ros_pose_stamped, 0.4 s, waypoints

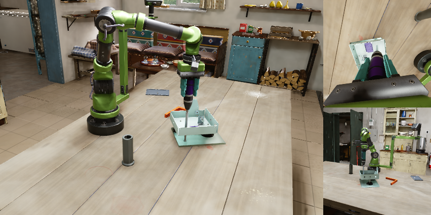R 381 38 994, 0 1 -100, -81 -59 -1, 37. Camera 668 -895 1361, -36 84 -41, 91 41 4
pose: {position: {x: 0.3813, y: 0.0380, z: 0.9945}, orientation: {x: -0.891, y: 0.454, z: 0.001, w: 0.003}}
gripper: {position: 0.0375}

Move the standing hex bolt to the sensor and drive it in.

pose: {position: {x: 0.3808, y: 0.0407, z: 1.0240}, orientation: {x: -0.847, y: 0.531, z: -0.002, w: 0.004}}
gripper: {position: 0.0275}
